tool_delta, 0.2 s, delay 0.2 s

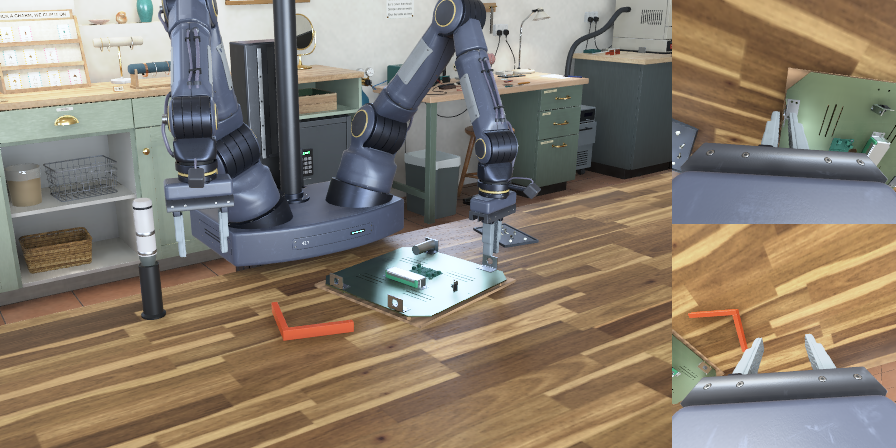R -237 427 1206, 0 100 0, -97 0 -26, 60. L 325 554 1519, -1 100 0, -70 -1 -72, 12. Base. Camera 614, -1 31 95, 100 2 0

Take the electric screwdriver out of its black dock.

R463520474500500489500 L486473463500500470500 B500500500
